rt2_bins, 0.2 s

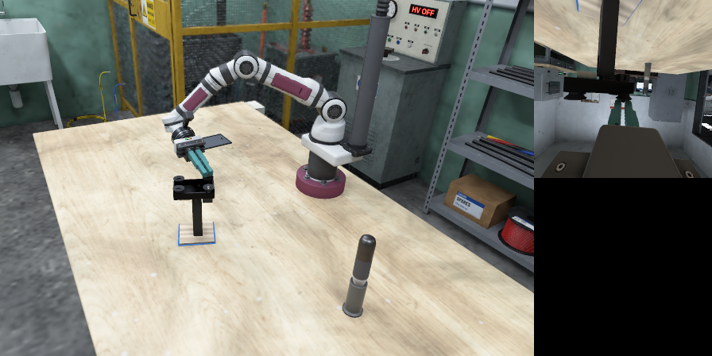R 441 32 182, -1 98 -21, -100 0 1, 6. Camera 830 913 728, -48 -72 -50, -85 52 6

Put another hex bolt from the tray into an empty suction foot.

0 128 128 127 134 126 128 244
